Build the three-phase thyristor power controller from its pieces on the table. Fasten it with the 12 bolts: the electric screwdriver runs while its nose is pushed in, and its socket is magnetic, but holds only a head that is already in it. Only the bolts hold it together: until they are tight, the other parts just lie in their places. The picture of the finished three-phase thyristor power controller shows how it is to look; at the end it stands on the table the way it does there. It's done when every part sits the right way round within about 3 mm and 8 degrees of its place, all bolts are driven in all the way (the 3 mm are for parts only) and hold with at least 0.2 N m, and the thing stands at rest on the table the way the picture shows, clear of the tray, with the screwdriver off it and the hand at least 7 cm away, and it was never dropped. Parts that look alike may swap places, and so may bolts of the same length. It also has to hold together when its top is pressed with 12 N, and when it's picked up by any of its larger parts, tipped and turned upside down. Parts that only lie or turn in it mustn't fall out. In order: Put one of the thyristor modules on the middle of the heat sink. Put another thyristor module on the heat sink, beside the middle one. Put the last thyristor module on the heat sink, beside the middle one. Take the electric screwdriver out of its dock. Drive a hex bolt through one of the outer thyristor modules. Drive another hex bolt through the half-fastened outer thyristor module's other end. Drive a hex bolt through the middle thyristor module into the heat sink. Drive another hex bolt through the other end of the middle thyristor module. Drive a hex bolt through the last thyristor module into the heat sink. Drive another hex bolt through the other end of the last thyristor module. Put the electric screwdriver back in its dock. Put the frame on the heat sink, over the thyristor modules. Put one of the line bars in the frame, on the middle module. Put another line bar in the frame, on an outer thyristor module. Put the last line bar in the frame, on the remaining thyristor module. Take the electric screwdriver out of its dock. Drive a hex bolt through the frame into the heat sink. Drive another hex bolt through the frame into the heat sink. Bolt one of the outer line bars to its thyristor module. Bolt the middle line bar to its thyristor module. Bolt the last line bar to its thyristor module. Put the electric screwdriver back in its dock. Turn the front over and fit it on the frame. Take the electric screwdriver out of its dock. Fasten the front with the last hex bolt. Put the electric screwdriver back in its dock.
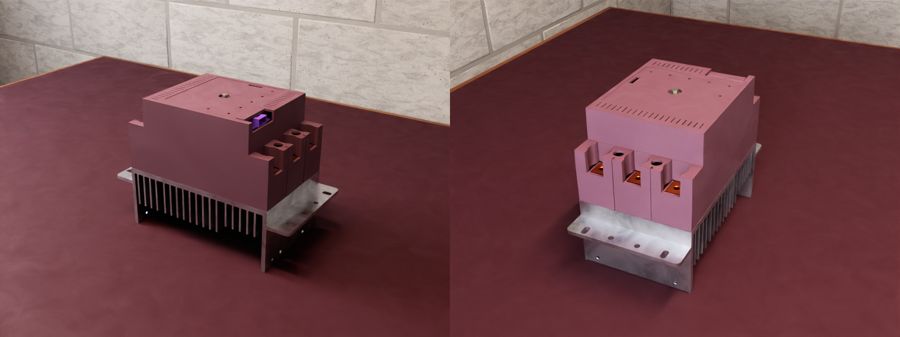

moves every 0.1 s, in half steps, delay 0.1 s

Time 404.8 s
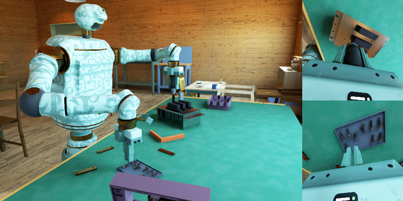C513 R475600436499600500563500422009e405539422 L532559577501600500577499436037e506511644

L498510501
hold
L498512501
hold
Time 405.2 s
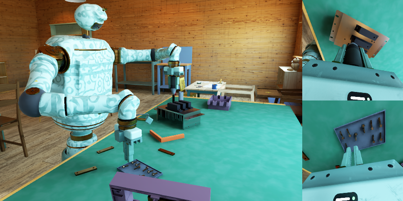C513 R475600436499600500563500422009e405539422 L532559577501600500577499436037e506511644

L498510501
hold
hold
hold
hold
